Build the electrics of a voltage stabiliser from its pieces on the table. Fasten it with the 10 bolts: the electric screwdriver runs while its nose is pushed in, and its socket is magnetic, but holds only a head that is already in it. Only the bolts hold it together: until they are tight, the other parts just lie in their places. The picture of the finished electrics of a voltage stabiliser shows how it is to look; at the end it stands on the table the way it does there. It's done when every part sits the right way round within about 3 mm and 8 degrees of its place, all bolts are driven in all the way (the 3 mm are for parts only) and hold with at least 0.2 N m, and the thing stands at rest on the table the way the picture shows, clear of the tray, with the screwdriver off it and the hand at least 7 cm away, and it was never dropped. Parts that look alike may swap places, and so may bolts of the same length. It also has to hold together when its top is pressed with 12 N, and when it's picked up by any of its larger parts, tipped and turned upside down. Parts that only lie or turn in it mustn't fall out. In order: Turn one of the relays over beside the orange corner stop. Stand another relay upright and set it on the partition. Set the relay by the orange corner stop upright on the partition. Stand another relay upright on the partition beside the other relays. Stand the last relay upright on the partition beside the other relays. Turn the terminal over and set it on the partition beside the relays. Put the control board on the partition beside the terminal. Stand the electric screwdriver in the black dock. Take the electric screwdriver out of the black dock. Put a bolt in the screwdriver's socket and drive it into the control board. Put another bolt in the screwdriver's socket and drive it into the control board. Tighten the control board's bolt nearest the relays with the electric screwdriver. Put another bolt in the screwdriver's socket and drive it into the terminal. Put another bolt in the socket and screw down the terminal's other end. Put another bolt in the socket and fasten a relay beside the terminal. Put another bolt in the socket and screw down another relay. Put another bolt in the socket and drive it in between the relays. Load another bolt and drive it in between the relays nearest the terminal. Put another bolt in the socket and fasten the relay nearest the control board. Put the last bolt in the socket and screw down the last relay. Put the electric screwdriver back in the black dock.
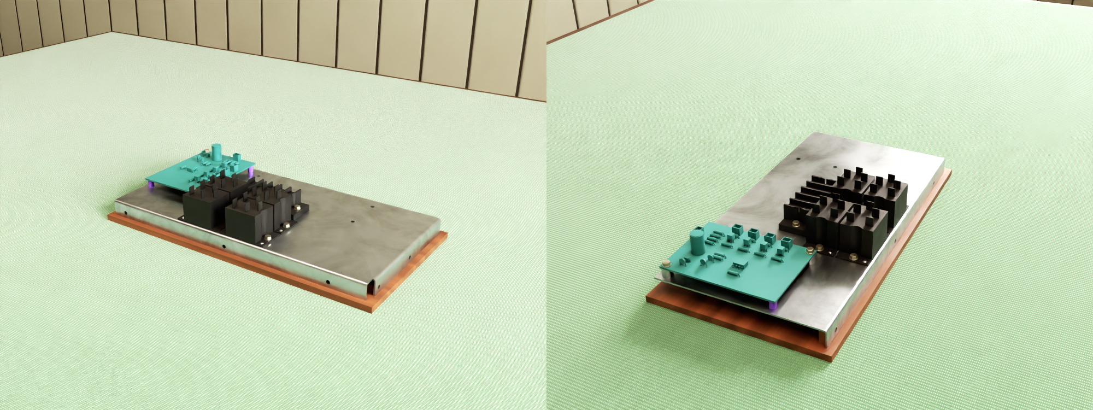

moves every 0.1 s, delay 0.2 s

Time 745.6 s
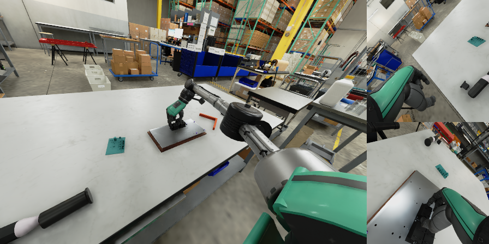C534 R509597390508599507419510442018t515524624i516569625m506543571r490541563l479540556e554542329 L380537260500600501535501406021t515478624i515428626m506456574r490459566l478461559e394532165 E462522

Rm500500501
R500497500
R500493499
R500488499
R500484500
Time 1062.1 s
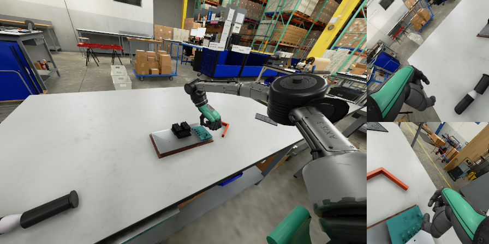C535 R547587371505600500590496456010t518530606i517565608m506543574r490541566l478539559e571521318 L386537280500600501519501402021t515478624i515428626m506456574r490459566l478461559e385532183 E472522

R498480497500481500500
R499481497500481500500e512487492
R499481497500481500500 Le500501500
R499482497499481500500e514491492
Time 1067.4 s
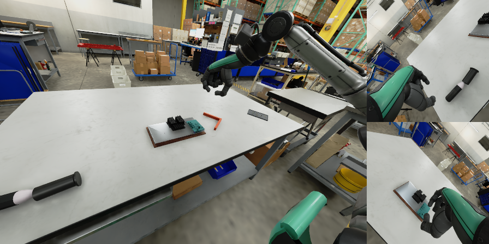C535 R534537352500600500435499576010t518530606i517565608m506543574r490541566l478539559e614526291 L386536280500600501519501402021t515478624i515428626m506456574r490459566l478461559e386532182 E472522

R498502504
hold
hold
hold
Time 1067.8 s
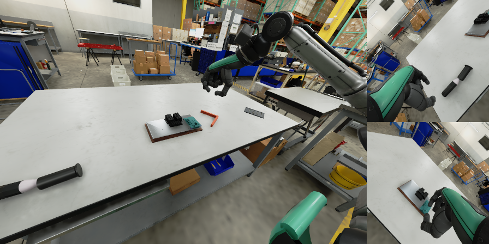C535 R534537352499600500435500576010t518530606i517565608m506543574r490541566l478539559e613526292 L386537280500600501519501402021t515478624i515428626m506456574r490459566l478461559e385532183 E472522

hold
hold
hold
hold
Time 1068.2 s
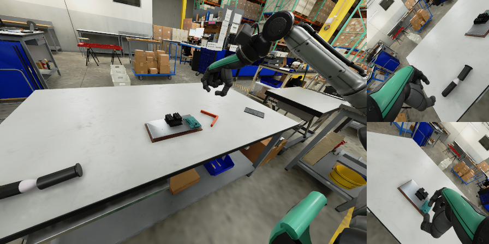C535 R534537352499600500435500576010t518530606i517565608m506543574r490541566l478539559e613526292 L386537280500600501519501402021t515478624i515428626m506456574r490459566l478461559e385532183 E472522

hold
hold
hold
hold
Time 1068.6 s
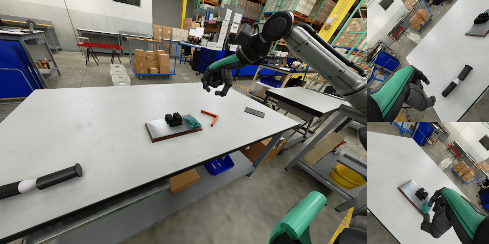C535 R534537352499600500435500576010t518530606i517565608m506543574r490541566l478539559e613526292 L386537280500600501519501402021t515478624i515428626m506456574r490459566l478461559e385532183 E472522

hold
Lt500504501i500495501m500500504r500501501
Lt500514502i502484502m499497521r500502514l501502506
Lt500525501i504477501m498475543r499493538l501500527
Lt501528498i505473497m498452543r497456553l497475546
Lt501520497i504482497m499443527r498439540l493445539
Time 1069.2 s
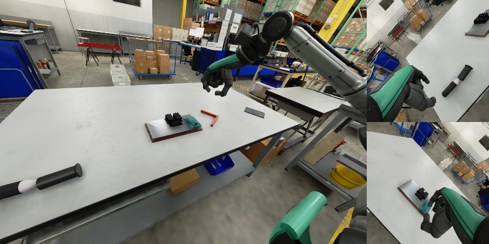C535 R534537352499600500435500576010t518530606i517565608m506543574r490541566l478539559e613526292 L386537280500600501519501402029t515483625i515422627m506457581r490461570l479461561e385532183 E472522

Lm500467509r499449516l493442516
Lt500504499i501497499m500481500l496460495
Lr500487498l500485494
Ll500492496
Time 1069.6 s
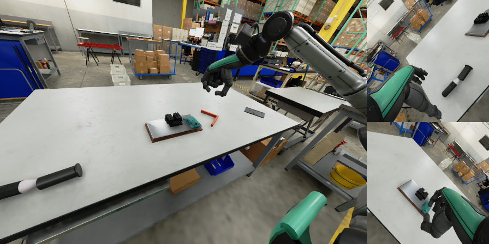C535 R534537352499600500435500576010t518530606i517565608m506543574r490541566l478539559e613526292 L386537280500600501519501402095t515510624i520396625m504405626r488412624l474423610e385532183 E472522

Ll500498499
Ll500498499
Ll500499500
E508500
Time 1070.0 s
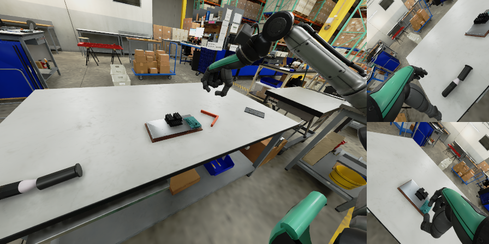C535 R534537352499600500435500576010t518530606i517565608m506543574r490541566l478539559e613526292 L386537280500600501519501402096t515512623i521394624m504394625r488393622l472396603e385532183 E472522

E530503
E562506
E596510
E623513
E637514
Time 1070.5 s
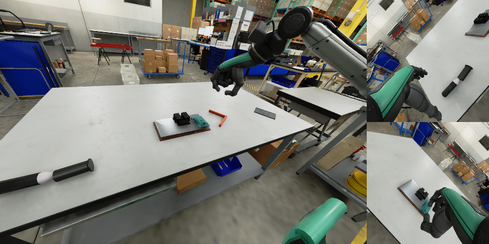C536 R545537349499600500442500582010t518530606i517565608m506543574r490541566l478539559e619525281 L392536291500600501510501400096t515512623i521394624m504394625r488393622l473397603e381531195 E477523

E635514
E618512
E587509
E551505
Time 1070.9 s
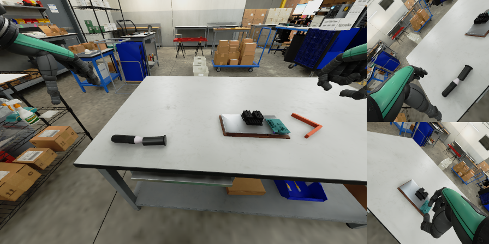C540 R600536312499600500490500600010t518530606i517565608m506543574r490541566l478539559e629524217 L437535338500600501459501409096t515512623i521394624m504394625r488393622l473397603e380530260 E508526

hold
hold
hold
hold
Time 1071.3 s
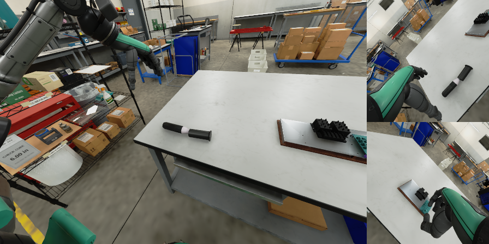C541 R619536282500600500519500598010t518530606i517565608m506543574r490541566l478539559e621525182 L472536353500600501435501424096t515512623i521394624m504394625r488393622l473397603e395531294 E525528

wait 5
L501502500t500497501i500508501m500504500r500503500l500503502
L504510502500499500500t500492501i500513501m500510500r500509500l500507504
L507521504500498500500t500489501i500515501m500513500r500511500l500510505
L511530506500496500500t500488500i500513500m500513500r500510499l500510504
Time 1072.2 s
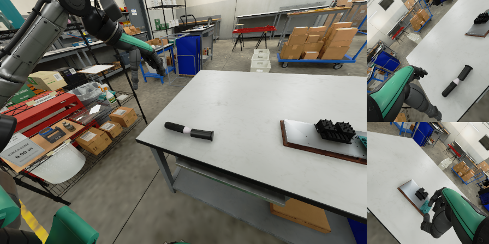C541 R620536281500600500520500598010t518530606i517565608m506543574r490541566l478539559e620525181 L473536353500600501434501425096t515512623i521397625m504394625r488394622l473398603e395531295 E526528

L514537506500495500500t500489500i500506500m500513500r500511500l500511502
L517543507500494500500t500488500i500505500m500511500r500511500l500503501
L519547508500493500500t500494500i500504500m500505500r500505500l500504500
L519550509500492499500t500495500m500503500r500505500l500502500
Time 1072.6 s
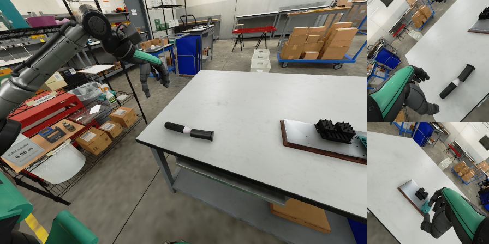C541 R620536281500600500520500598010t518530606i517565608m506543574r490541566l478539559e620525181 L476545355500600500437500422073t515499624i521413625m504409625r488406622l473409609e395533295 E526528

L519550509501492499500
L516546508501493500500t500491500i500504500m500503500
L512541506500494500500t500485499i500508500m500504500
L507536504500495500500t500501500i500499500m500499500e505506504
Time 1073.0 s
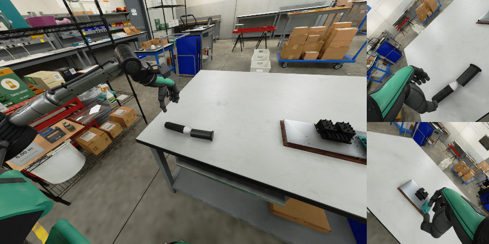C541 R620536281500600500520500598010t518530606i517565608m506543574r490541566l478539559e620525181 L485568359500600500447500415057t515490624i521418625m504417625r488416622l473415609e398537298 E526528

L504530502501496500500m500498500
L502523500501497500500
L501518499
L500509500
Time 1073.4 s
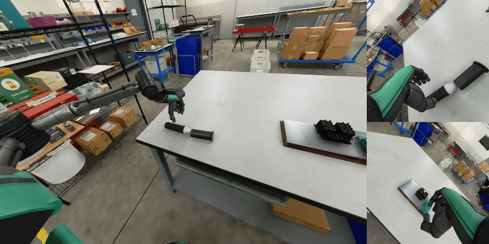C541 R620536281500600500520500598010t518530606i517565608m506543574r490541566l478539559e620525181 L489584361500600500453500412052t515485624i521419625m504418625r488417622l473415609e401541301 E526528

L500503500
hold
hold
hold
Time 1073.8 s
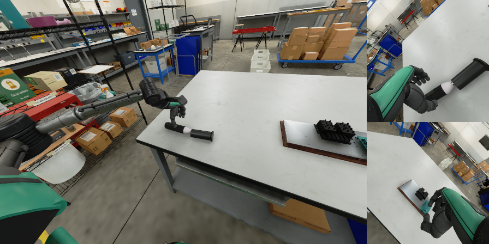C541 R620537281500600500520500598010t518530606i517565608m506543574r490541566l478539559e620525181 L489589361500600500454500411056t515488624i521418625m504418625r488417622l473415609e401542301 E526528

L500499500500499500500
hold
hold
hold
hold
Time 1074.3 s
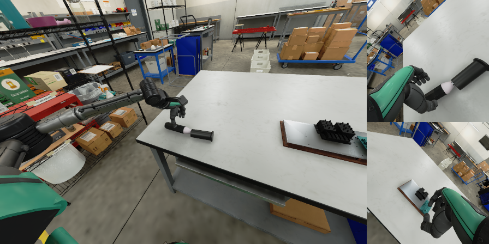C541 R620536281500600500520500598010t518530606i517565608m506543574r490541566l478539559e620525181 L489589361500600500455500411056t515488624i521418625m504418625r488417622l473415609e401542301 E526528

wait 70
L500503500
L500512499
L500520499
L500524500
L500523500
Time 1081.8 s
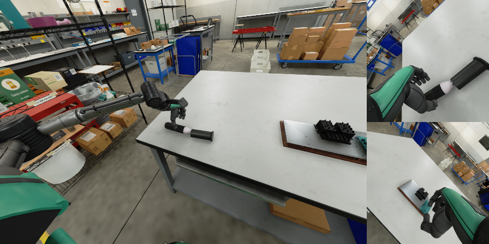C541 R620536281500600500520500598010t518530606i517565608m506543574r490541566l478539559e620525181 L489592361500600500455500411056t515488624i521418625m504418625r488417622l473415609e401543301 E526528

L500520500
L500513501
L500506501
hold
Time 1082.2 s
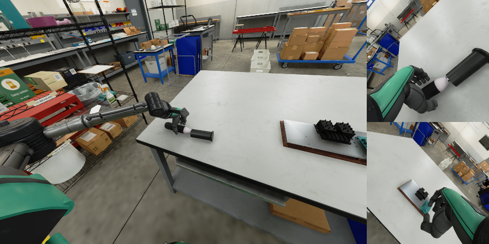C541 R620536281500600500520500598010t518530606i517565608m506543574r490541566l478539559e620525181 L489601361500600500455500411056t515488624i521418625m504418625r488417622l473415609e402545301 E526528

hold
L500500499500501500500t500496500i500504500m500504500r500504500l500504500
Lt500495500i500505500m500505500r500505500l500505500
Lt500495500i500505500r500505500l500505500
L500499500t500496500i500505500m500505500r500505500l500505500
